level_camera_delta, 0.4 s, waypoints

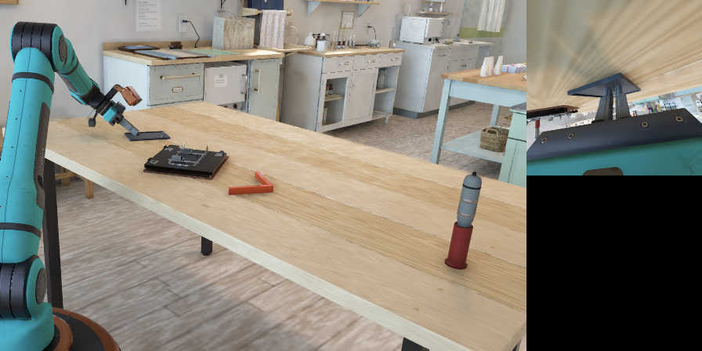R -440 518 1927, 76 64 11, -15 0 99, 6. Base. Camera 1297, 2 32 95, 100 -7 0

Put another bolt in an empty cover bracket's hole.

R504475496498501509494 B500500500
